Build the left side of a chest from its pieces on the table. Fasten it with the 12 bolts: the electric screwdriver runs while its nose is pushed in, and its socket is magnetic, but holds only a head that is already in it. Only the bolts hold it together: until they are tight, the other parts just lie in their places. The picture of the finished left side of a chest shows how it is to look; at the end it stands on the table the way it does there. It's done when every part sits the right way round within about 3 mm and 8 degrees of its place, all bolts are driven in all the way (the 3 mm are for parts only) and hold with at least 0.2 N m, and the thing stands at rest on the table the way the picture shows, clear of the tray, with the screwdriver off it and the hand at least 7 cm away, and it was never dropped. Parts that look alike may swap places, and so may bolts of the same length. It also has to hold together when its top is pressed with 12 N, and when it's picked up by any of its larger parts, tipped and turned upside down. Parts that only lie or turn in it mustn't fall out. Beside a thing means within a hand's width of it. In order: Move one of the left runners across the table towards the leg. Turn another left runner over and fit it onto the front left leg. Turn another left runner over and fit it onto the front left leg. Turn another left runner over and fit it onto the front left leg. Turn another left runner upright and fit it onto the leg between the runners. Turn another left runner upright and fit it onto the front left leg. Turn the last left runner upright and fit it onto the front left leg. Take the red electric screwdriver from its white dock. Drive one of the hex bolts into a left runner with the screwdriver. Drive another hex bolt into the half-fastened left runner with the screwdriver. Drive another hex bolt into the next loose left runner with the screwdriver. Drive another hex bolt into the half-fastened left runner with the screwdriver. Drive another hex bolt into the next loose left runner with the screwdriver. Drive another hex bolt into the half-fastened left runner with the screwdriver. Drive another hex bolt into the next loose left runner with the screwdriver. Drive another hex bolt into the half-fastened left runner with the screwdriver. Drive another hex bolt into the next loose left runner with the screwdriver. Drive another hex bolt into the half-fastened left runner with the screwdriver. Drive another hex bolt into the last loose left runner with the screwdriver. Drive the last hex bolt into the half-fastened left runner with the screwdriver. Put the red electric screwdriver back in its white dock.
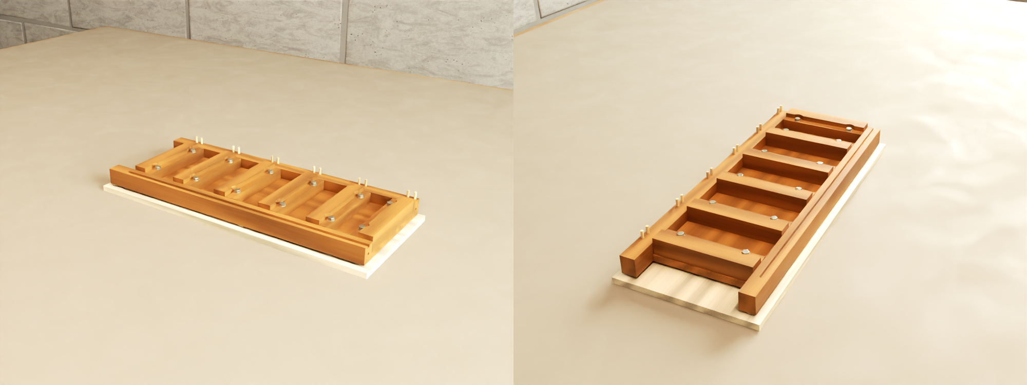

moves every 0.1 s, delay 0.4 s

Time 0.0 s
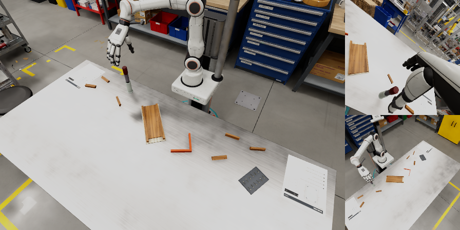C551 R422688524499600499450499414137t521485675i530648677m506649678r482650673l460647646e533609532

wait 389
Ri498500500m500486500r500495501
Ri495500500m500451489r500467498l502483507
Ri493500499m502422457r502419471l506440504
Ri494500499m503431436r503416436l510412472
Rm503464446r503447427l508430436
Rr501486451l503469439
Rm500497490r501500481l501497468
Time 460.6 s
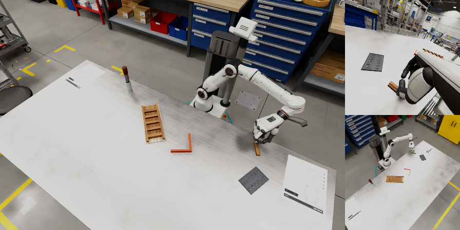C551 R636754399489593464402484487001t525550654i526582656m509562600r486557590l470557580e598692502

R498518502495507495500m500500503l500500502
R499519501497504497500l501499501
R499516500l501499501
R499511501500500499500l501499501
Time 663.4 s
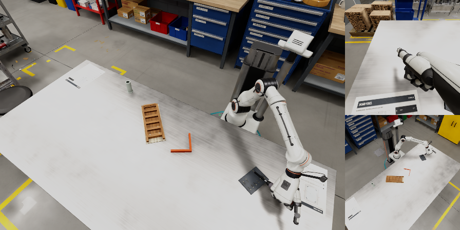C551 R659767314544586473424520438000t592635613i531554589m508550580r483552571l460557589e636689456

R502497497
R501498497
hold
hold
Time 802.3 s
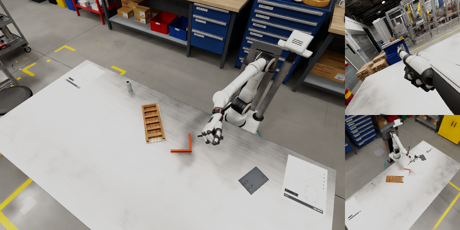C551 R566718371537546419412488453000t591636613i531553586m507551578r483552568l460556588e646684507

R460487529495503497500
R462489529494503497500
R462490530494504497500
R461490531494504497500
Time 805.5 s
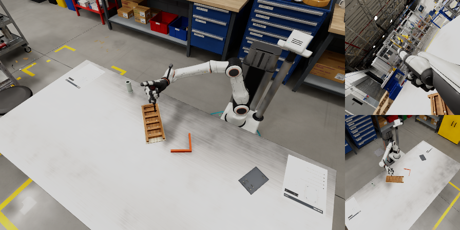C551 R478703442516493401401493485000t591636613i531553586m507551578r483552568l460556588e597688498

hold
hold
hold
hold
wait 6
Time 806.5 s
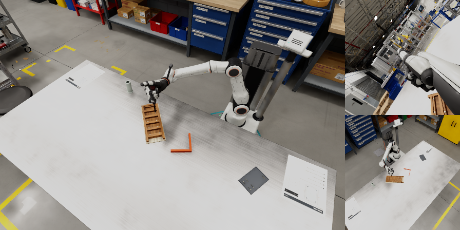C551 R478703442516493401401493485000t591636613i531553586m507551578r483552568l460556588e597688498

hold
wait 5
R501500500
R501502499
R502504499
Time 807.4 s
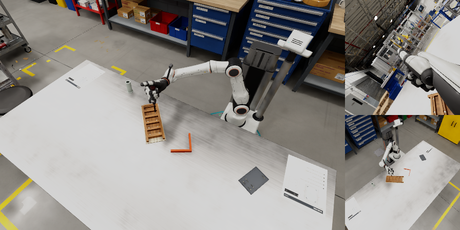C551 R478703442516493401401493485000t591636613i531553586m507551578r483552568l460556588e597688498

R502503499
R501502500
R501501500
R502501500
hold
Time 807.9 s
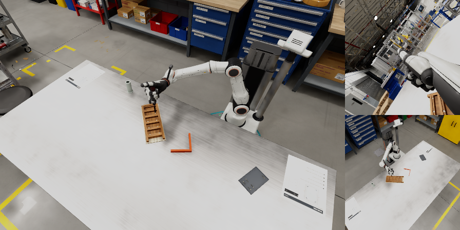C551 R478705442516493401401492485000t591636613i531553586m507551578r483552568l460556588e597688497

R501501499
R500502500
R501499500
hold
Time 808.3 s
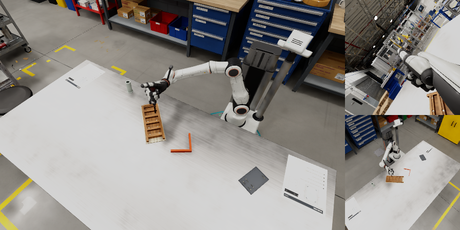C551 R478705442516493401401492485000t591636613i531553586m507551578r483552568l460556588e597688498

hold
hold
hold
hold
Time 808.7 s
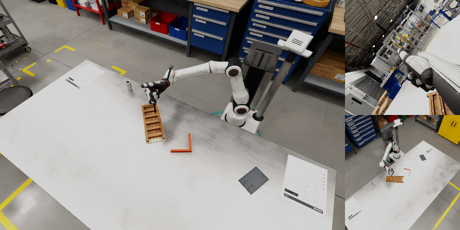C551 R478706442516494401401492485000t591636613i531553586m507551578r483552568l460556588e597688498

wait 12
R501498500
R501497500
R501496500
R501495499
hold
hold
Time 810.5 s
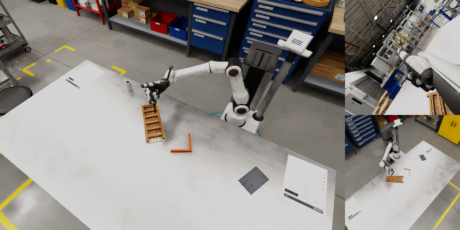C551 R478705442516493401401492485000t591636613i531553586m507551578r483552568l460556588e597688498

hold
hold
hold
hold
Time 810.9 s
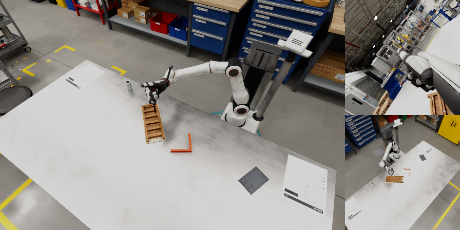C551 R478705442516493401401492485000t591636613i531553586m507551578r483552568l460556588e597688497

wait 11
R501498500
hold
hold
hold
hold
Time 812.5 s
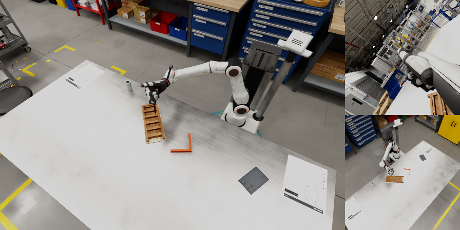C551 R478705442516493401401493485000t591636613i531553586m507551578r483552568l460556588e597688497

R502499500
R502500500
R501500500
R501500500
R501500499
R501500499
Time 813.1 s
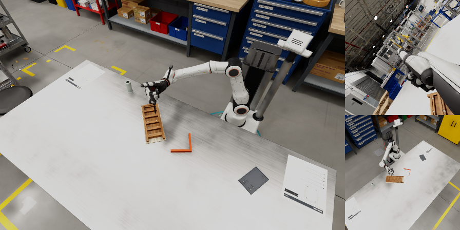C551 R478705442516493401401493485000t591636613i531553586m507551578r483552568l460556588e597688497

R501501500
R501501500
R501499500
hold
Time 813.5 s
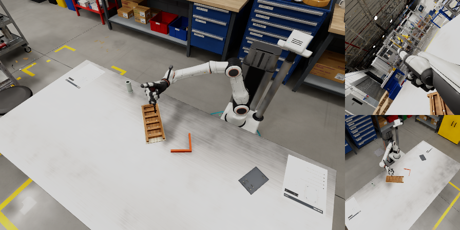C551 R478705442516493401401493485000t591636613i531553586m507551578r483552568l460556588e597688497

hold
hold
hold
hold
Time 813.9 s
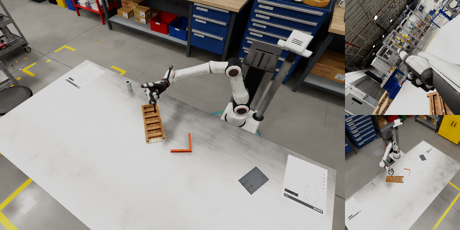C551 R478706442516493401401493485000t591636613i531553586m507551578r483552568l460556588e597688497

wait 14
R501499500
R501500500
R501501500
R501502500
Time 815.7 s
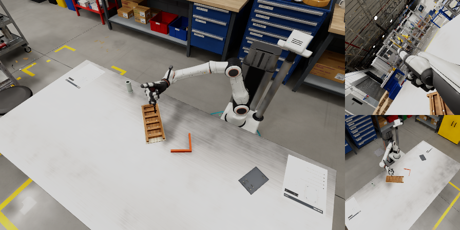C551 R478706442516493401401493485000t591636613i531553586m507551578r483552568l460556588e597688497

R501503500
R502503500
R502503500
hold
hold
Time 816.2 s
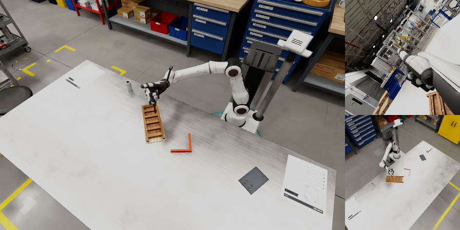C551 R478707442516493401401493485000t591636613i531553586m507551578r483552568l460556588e596688498

hold
hold
hold
hold
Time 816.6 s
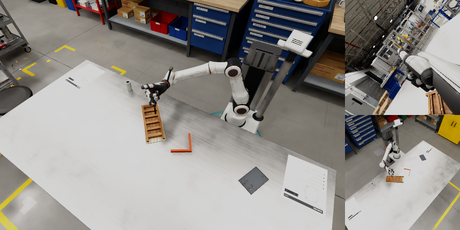C551 R478708442516493401401492485000t591636613i531553586m507551578r483552568l460556588e596688498

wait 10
R501500499
R501503499
R501506499
R501506499
R501504499
R501504499
hold
hold
R500503500
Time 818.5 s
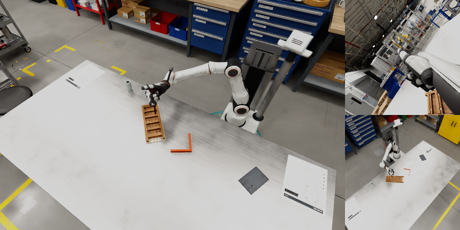C551 R478709441516494401401492485000t591636613i531553586m507551578r483552568l460556588e596688497

hold
hold
hold
R500504500
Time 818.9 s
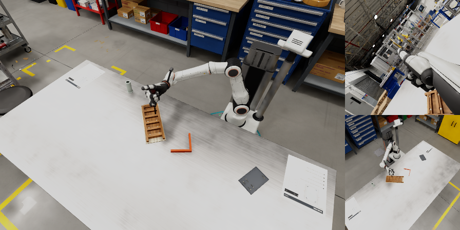C551 R478709441516494401401492485000t591636613i531553586m507551578r483552568l460556588e596688497

hold
hold
hold
hold
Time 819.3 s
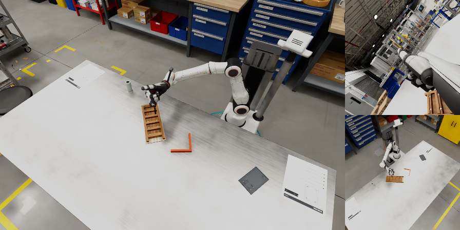C551 R478709441516495401401492485000t591636613i531553586m507551578r483552568l460556588e596688497

hold
hold
hold
R501504501
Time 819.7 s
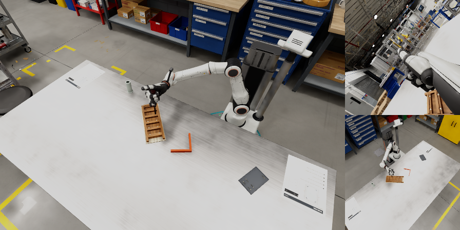C551 R478710441516495401401492485000t591636613i531553586m507551578r483552568l460556588e596688497

hold
R500503500
R500503500
hold
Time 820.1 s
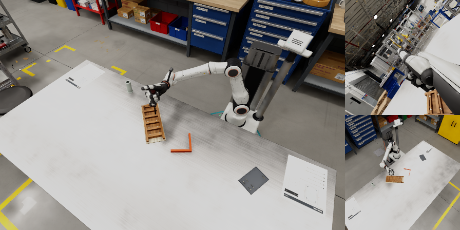C551 R478710441516495401401492485000t591636613i531553586m507551578r483552568l460556588e596688497

hold
R500504500
hold
hold
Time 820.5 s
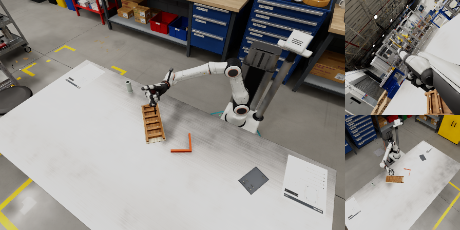C551 R478710441516494401401492485000t591636613i531553586m507551578r483552568l460556588e596688497

hold
hold
R501504500
hold
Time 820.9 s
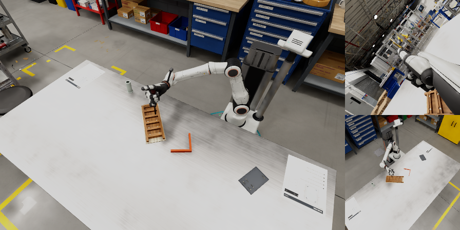C551 R478710441516494401401492485000t591636613i531553586m507551578r483552568l460556588e596689497

hold
hold
R500504501
hold
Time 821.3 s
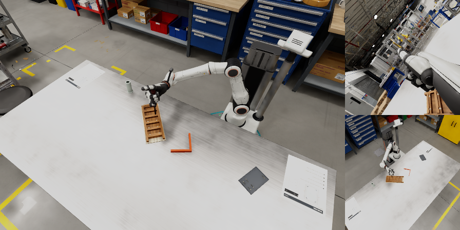C551 R478710441516495401401492485000t591636613i531553586m507551578r483552568l460556588e596688497

hold
hold
R500504500
hold
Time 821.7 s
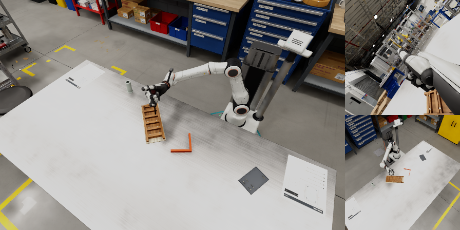C551 R478711441516495401401492485000t591636613i531553586m507551578r483552568l460556588e596689497

hold
hold
R500504500
hold
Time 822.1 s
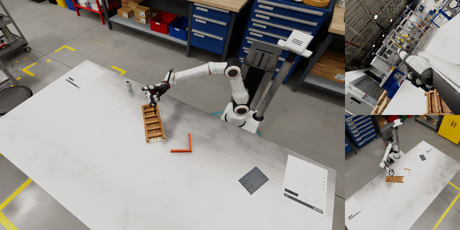C551 R478711441516494401401492485000t591636613i531553586m507551578r483552568l460556588e596689497

hold
hold
hold
Rl500501498
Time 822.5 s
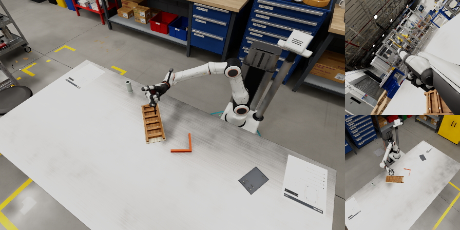C551 R478711441516495401401492485000t591636613i531553586m507551578r483552568l460556588e596689497

hold
hold
hold
hold
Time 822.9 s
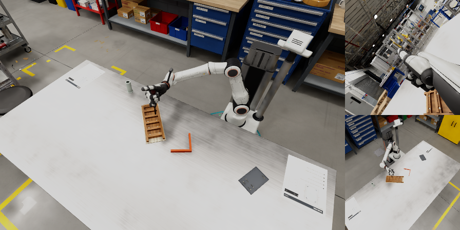C551 R478711441516495401402492485000t591636613i531553586m508551577r483552568l460556588e595689497

hold
hold
hold
hold
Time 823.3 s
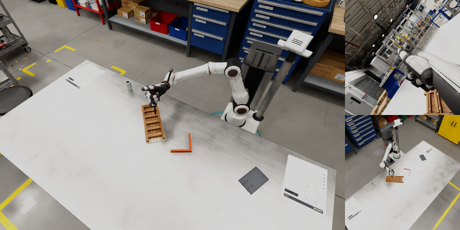C551 R478711441516495401401492485000t591636613i531553586m508551577r483552568l461555588e595689497

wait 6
R500501503498500499500
R498497508496500498500
R495494515493501497500
R492494522489501495500
R490494528486501494500
R488496530485501494500
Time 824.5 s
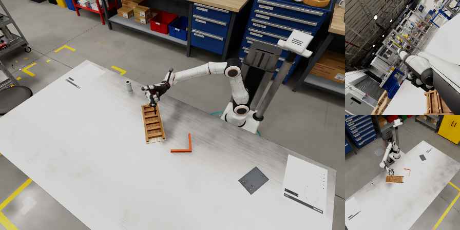C551 R478710442516493401401492485000t591636613i531553586m507551577r483552568l461555588e595689498

R487498530485502493500
R486500530485502493500
R488502527487502493500
R491503522489502494500
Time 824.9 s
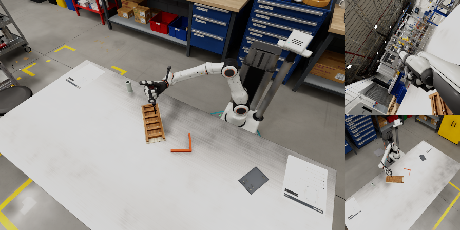C551 R473706454513471405401497488000t591636613i531553586m507551577r483552568l461555588e590691501

R494502516492502496500
R496501509496502497500
R499498504
R500495502
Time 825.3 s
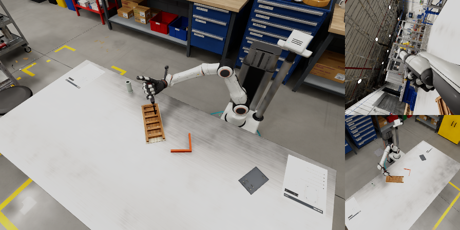C551 R468705465507454412401504490000t591636613i531553586m507551577r483552568l461555588e587694503

R500492503
R500489505
R499488505
R498487505
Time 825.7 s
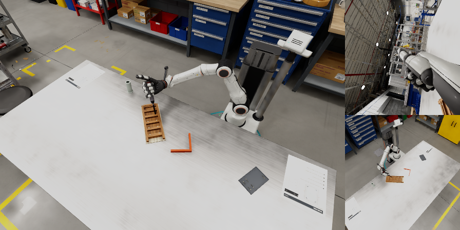C551 R466705469503448415401507492000t591636613i531553586m507551577r483552568l461555588e585694503

R499490503500500500500
hold
R501498500
hold
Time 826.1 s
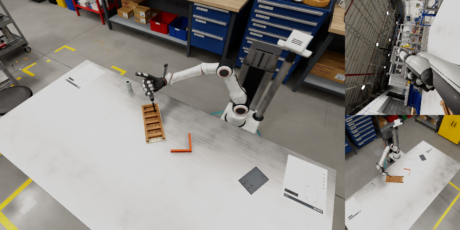C551 R465701471503448415401507492000t591636613i531553586m507551577r483552568l461555587e586694504

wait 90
R501495497502499500500
R502491492504497500500
R501489484507494500500
R497491476510492498500
